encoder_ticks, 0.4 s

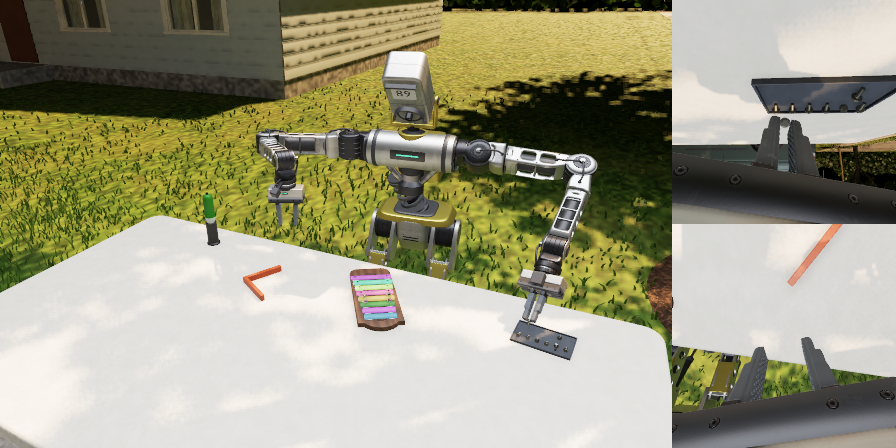R joints 87 80 -82 122 -88 95 25, 349 -330 153, 0 0 -100, 31 -95 0, 40. L joints 38 90 -69 103 -98 11 -12, 465 434 46, 73 -19 -65, 39 90 17, 11. Torso joints 344. Base. Camera 1642 364 835, -84 -34 -43, -37 93 -2
3040,2953,1117,3439,1050,3123,2333,40,2483,3072,1264,3219,931,2169,1908,11,344,0,0,2048

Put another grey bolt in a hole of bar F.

3040,2953,1116,3439,1051,3123,2333,40,2492,3050,1283,3288,629,2270,2136,9,344,0,0,2048
